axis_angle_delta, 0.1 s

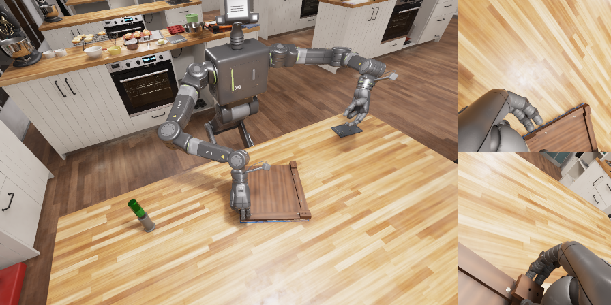R 584 -265 65, -1 0 -100, 91 -42 -1, 24, tips 15 27 124, 24 65 125, 6 65 125, -10 43 56, -22 41 51. L 507 264 281, 11 -93 -34, -36 -36 86, 33, tips 15 -23 124, 24 -71 125, 6 -70 125, -10 -40 66, -22 -40 60. Base. Camera 1013 -469 850, -68 25 -69, 41 91 -7

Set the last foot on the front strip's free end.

right position: 0.0 -0.1 -1.4; rotation: -0.28 -0.91 -0.31 0.2; gripper: 0.9; thumb: 0.2 1.5 -0.4; index: -0.1 -0.7 -0.2; middle: 0.0 -0.7 -0.3; ring: 0.0 0.0 0.0; little: 0.0 0.0 0.0
left position: 0.0 0.0 0.0; rotation: 0.96 -0.26 0.14 0.1; gripper: 3.3; thumb: 0.0 0.0 0.0; index: 0.0 0.0 0.0; middle: 0.0 0.0 0.0; little: 0.0 0.0 0.0
base: 0.0 0.0 0.0
